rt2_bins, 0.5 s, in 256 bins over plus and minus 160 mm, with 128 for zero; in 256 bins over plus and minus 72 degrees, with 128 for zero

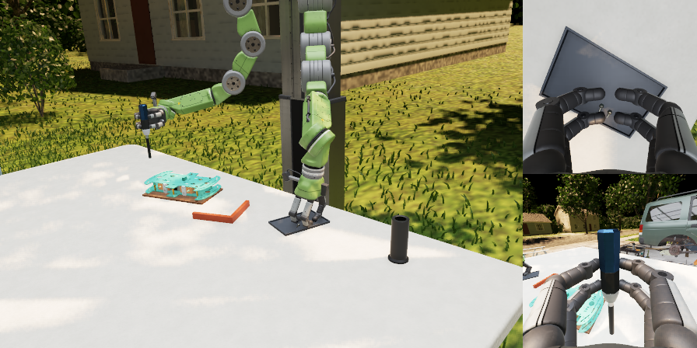R 519 -250 223, 75 66 2, 66 -75 -1, 21, tips 18 -18 145, 18 18 145, -18 19 145, -18 -18 145. L 426 451 2, 3 -15 -99, -97 -23 0, 12, tips 19 14 131, 18 -14 130, -18 -13 129, -18 14 129. Base. Camera 1262 1208 550, -63 -70 -33, -73 68 -5

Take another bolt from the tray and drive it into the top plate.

0 128 128 128 128 128 128 243 128 128 128 128 128 128 128 128 128 128 128 128 128 128 128 128 128 128 239 128 128 128 128 128 128 128 128 129 128 128 129 128 128 128
